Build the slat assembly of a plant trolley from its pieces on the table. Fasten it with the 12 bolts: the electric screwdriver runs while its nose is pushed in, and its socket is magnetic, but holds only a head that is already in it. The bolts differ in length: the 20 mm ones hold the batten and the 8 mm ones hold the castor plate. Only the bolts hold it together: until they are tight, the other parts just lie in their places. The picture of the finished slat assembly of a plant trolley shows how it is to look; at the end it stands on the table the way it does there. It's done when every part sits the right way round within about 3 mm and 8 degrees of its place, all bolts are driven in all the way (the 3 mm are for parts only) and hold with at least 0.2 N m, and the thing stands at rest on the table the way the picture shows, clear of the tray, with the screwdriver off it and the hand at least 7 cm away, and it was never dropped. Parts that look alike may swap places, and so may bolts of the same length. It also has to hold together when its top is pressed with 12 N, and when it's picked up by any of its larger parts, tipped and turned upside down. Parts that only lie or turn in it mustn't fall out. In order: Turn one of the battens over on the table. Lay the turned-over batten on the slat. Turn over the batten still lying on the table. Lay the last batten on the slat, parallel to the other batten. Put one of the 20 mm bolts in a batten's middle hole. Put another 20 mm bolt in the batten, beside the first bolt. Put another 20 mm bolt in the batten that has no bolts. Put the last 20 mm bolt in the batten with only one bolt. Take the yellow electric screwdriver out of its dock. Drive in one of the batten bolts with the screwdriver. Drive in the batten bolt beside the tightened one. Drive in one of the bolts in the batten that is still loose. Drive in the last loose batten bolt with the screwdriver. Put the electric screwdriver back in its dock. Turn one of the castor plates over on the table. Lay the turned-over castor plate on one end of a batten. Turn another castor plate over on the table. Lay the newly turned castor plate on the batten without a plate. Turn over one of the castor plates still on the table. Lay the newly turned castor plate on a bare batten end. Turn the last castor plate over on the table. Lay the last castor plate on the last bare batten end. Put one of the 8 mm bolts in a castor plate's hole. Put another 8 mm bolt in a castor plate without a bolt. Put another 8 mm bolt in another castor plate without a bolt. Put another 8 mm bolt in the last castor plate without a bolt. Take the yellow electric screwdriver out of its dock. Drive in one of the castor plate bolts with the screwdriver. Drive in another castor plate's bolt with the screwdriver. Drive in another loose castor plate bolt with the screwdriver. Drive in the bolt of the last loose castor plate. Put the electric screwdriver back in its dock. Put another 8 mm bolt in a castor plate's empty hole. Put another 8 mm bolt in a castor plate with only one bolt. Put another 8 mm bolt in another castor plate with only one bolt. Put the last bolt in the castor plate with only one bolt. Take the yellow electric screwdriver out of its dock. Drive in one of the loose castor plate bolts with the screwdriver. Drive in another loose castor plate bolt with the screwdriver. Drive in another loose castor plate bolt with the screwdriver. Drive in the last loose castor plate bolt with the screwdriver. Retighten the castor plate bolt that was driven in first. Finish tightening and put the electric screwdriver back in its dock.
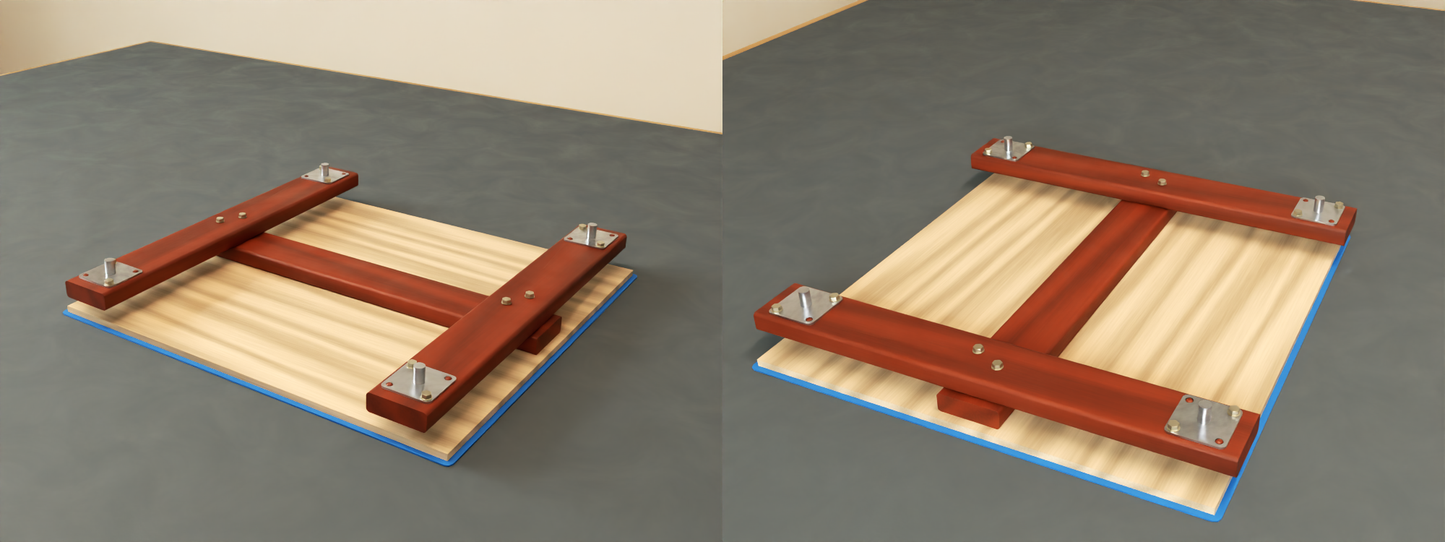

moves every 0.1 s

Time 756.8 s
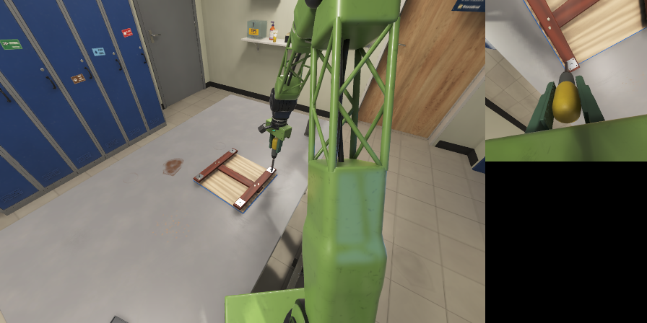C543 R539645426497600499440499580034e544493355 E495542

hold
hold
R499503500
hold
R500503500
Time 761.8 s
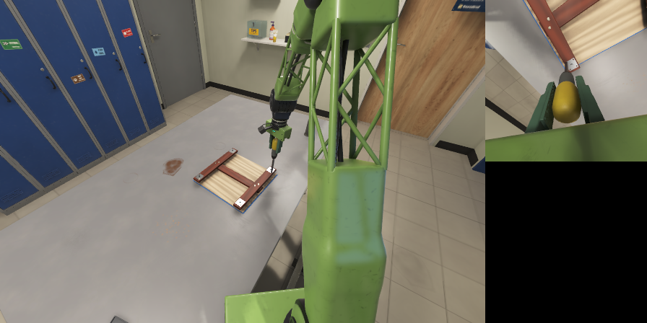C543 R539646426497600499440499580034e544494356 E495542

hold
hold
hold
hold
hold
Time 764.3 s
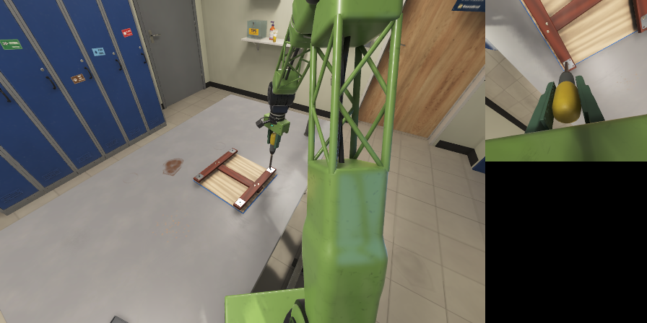C543 R537640428497600499440499580034e542492353 E495542

R461496529
R460496531
R460497531
R459499531
R459500530
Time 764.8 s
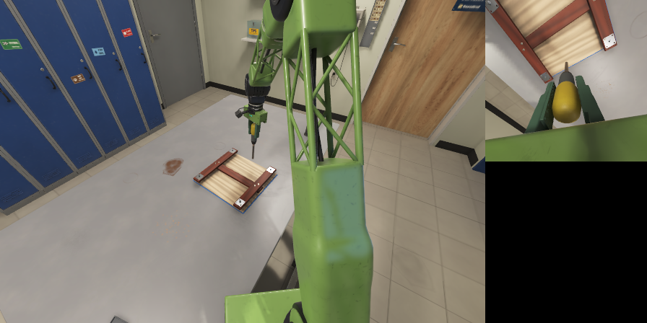C543 R513638446497600498440500580034e530499362 E495542

R461501530
R463503529
R464505528
R471505522
R480504515
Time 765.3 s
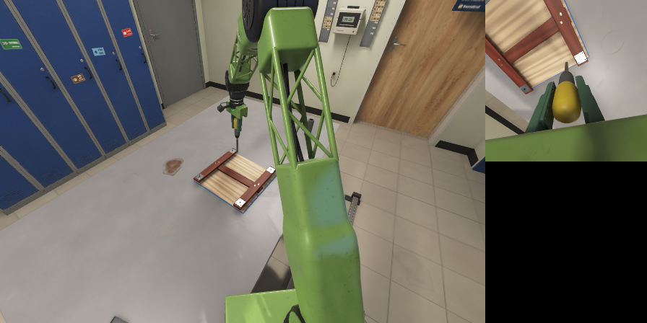C543 R493640461497600498440500580034e518509373 E495542

R490502508
hold
R500499500
hold
hold
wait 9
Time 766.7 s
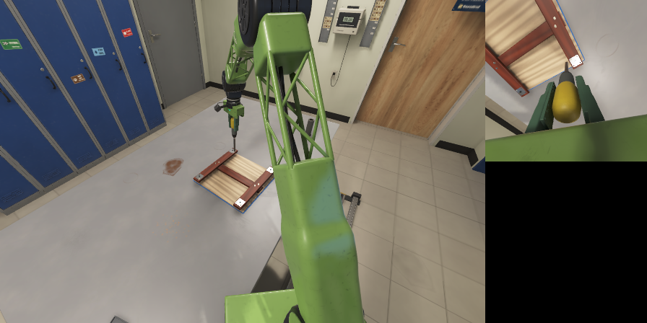C543 R490640463497600499440499580034e517511374 E495542

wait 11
R498499502
R495500504
R494501505
R494502505
R496503503
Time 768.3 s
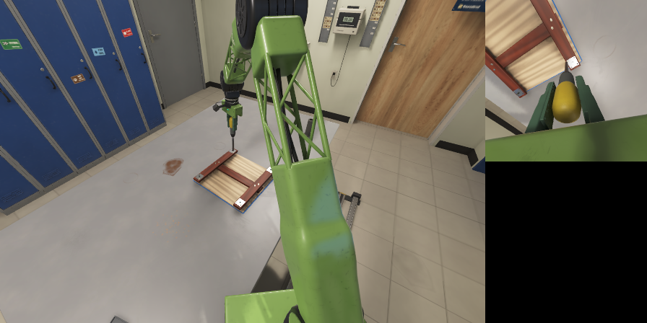C543 R488641465497600499440499580034e515513376 E495542

R498505502
R500503500
R500501500
hold
hold
hold
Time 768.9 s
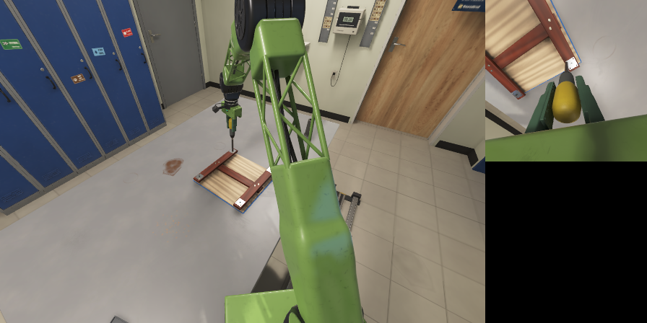C543 R488643465497600499440499580034e515514377 E495542

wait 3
R500501500
R500502500
R500502500
R500501500
R500501500
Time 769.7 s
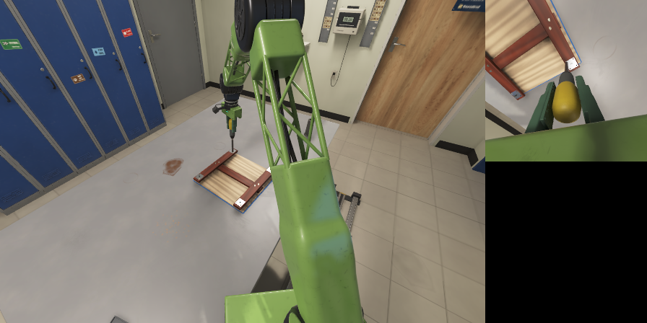C543 R488644465497600499440499580034e515514377 E495542

R500501500
R500502500
R500503500
hold
hold
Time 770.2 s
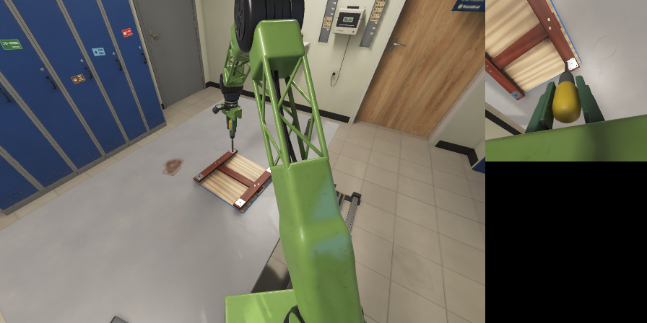C543 R487644465497600499440499580034e515515377 E495542

R500503500
hold
hold
hold
hold
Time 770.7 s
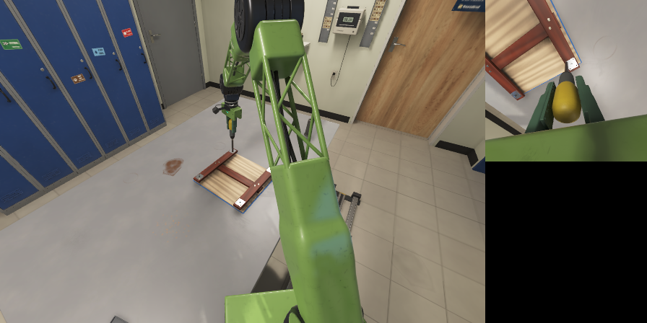C543 R487644465497600499440499580034e515515378 E495542

hold
hold
hold
hold
hold
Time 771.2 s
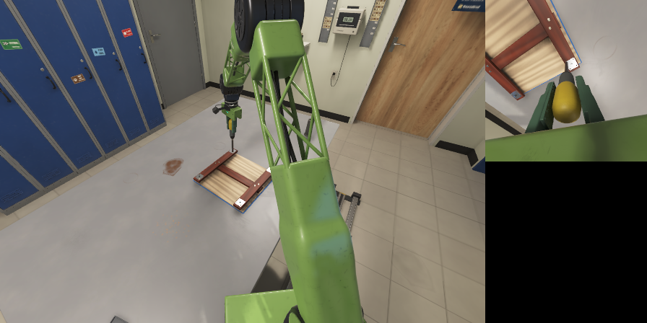C543 R487644465497600499440499580034e515515378 E495542

R500503500
hold
R501504500
hold
R500504500
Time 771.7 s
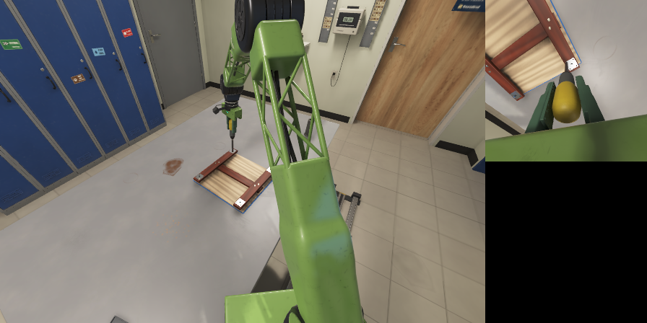C543 R488645465497600499440499580034e515515378 E495542

hold
R500504499
hold
hold
R500504500
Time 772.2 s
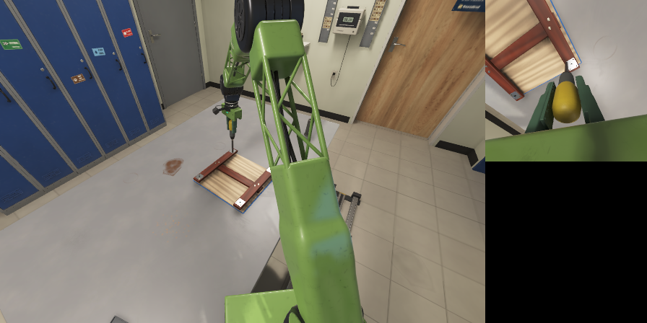C543 R488645465497600499440499580034e515515378 E495542

hold
R500505500
hold
hold
hold
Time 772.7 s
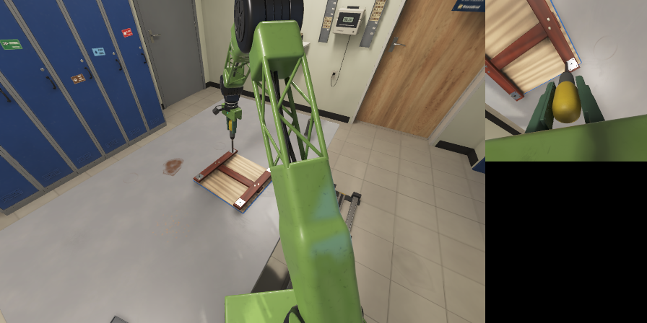C543 R487645465497600499440499580034e515515378 E495542

hold
R501505500
hold
hold
R500504499
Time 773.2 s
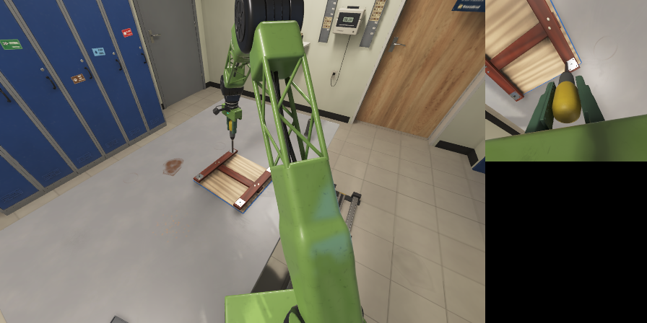C543 R488646465496600499440499580034e515515378 E495542

hold
hold
R500505500
hold
hold
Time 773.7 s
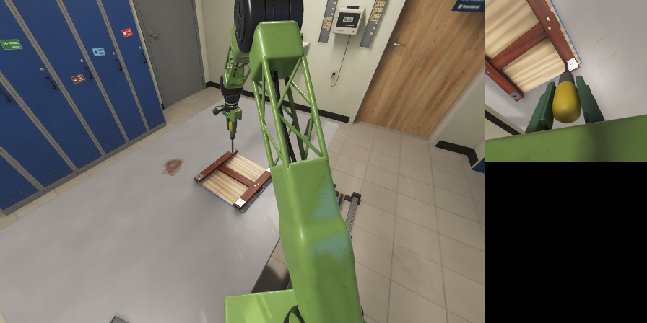C543 R487646465497600499440499580034e515515378 E495542

hold
hold
hold
hold
R501504500500500500500
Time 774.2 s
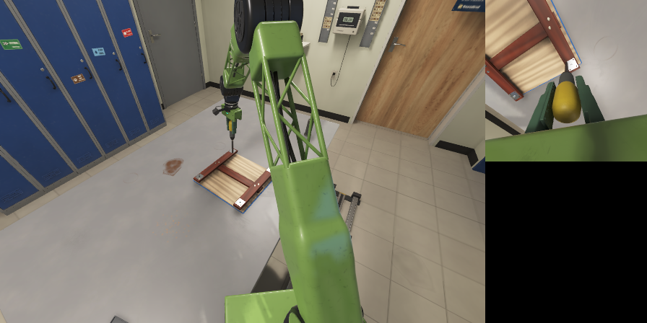C543 R487646465497600499439499579034e514515378 E495542

hold
hold
hold
R500505500
hold
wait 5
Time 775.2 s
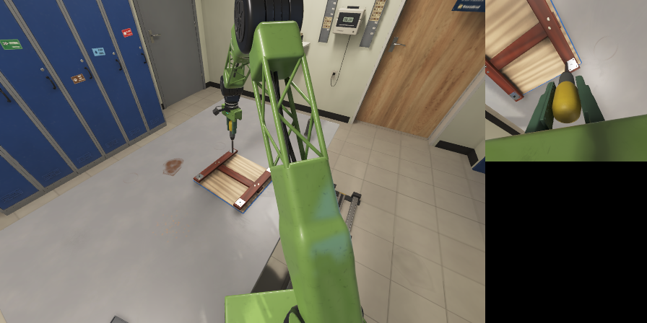C543 R488646465497600499440499580034e515515378 E495542

hold
hold
hold
hold
hold
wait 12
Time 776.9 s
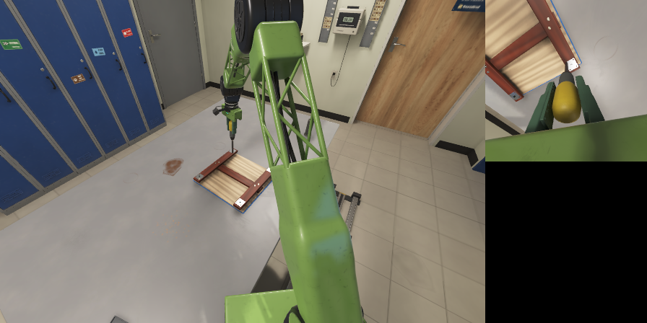C543 R488646465497600499440499580034e515515378 E495542

hold
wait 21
R500502499
R500499499
R500497499
R500496500
